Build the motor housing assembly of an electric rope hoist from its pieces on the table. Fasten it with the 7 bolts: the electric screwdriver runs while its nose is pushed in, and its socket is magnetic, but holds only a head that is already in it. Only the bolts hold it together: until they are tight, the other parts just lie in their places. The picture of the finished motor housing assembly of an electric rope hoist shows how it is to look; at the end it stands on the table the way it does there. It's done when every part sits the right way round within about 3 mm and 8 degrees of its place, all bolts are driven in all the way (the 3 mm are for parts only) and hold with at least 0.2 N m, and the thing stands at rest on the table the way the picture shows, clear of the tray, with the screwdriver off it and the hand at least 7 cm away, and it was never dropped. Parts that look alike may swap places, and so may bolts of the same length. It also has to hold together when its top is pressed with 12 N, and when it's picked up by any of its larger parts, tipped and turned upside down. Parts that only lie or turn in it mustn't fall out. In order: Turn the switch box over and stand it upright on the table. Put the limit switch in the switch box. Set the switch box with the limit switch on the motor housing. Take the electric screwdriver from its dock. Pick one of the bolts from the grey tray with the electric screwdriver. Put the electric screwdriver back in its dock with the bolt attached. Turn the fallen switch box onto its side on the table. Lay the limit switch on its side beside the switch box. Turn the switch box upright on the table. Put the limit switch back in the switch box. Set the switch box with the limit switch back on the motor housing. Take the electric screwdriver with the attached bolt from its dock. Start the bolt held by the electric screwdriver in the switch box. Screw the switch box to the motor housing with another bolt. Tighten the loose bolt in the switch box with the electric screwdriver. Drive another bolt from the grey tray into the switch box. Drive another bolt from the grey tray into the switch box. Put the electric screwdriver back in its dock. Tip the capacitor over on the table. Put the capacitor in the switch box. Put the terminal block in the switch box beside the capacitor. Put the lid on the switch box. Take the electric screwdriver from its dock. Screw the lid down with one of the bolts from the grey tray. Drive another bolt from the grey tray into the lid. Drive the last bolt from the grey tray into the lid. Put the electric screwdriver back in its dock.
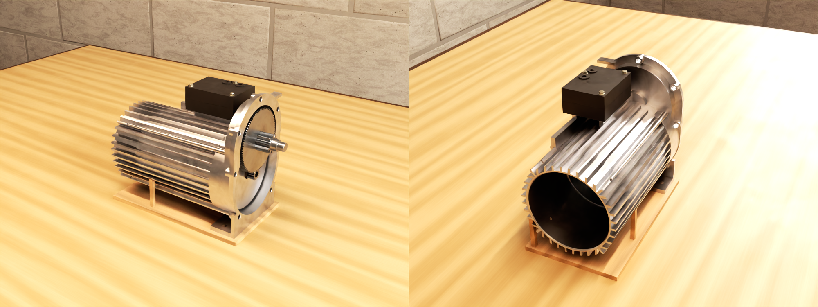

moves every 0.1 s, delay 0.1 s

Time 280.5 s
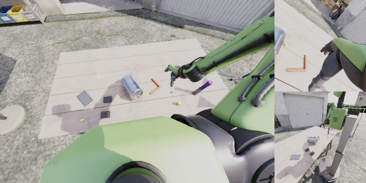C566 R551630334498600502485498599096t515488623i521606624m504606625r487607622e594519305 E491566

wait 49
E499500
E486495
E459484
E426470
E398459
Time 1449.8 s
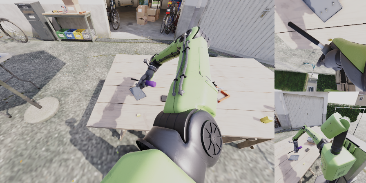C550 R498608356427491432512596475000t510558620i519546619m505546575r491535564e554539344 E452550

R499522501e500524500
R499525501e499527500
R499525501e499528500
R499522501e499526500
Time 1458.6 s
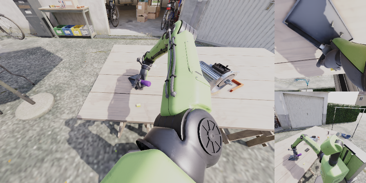C550 R490615360431513429530595488000t510558620i519544618m505546575r491536565e539535348 E452550

R499501500499497498500
R498502500499497498500
R498502500
R499502500498496499500
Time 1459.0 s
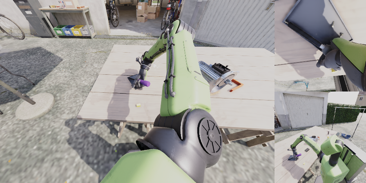C550 R489615361431516429532594490000t510557620i519544618m505545575r490536565e538535348 E452550

R500502500498496499500
hold
hold
R503500499497496501500
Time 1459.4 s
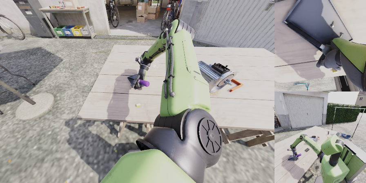C550 R488616362431517430533594491000t510557620i519543618m505545575r490536565e537535349 E452550

R506498497495496502500
R507497496494497503500t510526485
hold
hold
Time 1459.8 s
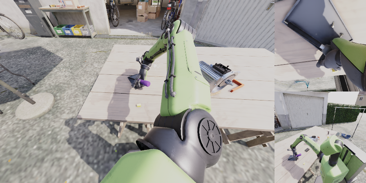C550 R490615361430514430531594488000t510557620i519543618m505545575r490536565e539535347 E452550

R504499497
R503499498
hold
hold
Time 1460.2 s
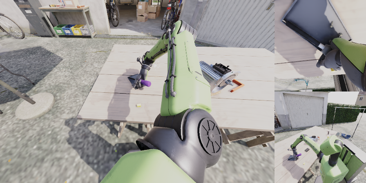C550 R491615360431512429530595488000t510557620i519543618m505545575r490536565e540535347 E452550

hold
hold
R503498497498501502500
R506495496498504506500
R507493496497504507500
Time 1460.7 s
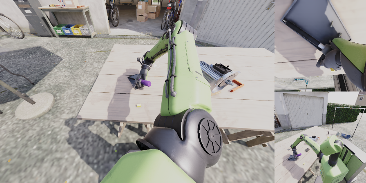C550 R491614360431511429528595488000t510557620i519543618m505545575r490536565e541535347 E452550

R505494496497503504500
R503494496497502502500
R503492496496501503500
R505492496496501503500
